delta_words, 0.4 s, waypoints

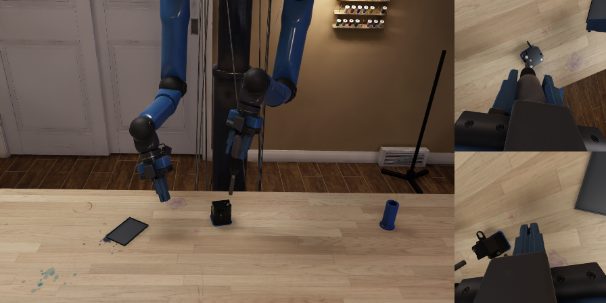R -174 769 1100, 31 89 -34, -92 38 14, 3. L 45 625 1138, -23 95 -21, -86 -9 51, 37. Base. Camera 877, 1 48 88, 100 -3 0

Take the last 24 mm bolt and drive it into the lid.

R right 70 up 10 away 20 tipaway 8 cw 17 tipright 22 close 2 L right 30 up 10 away 20 tipnear 3 cw 2 tipleft 8 close 37 B501499500
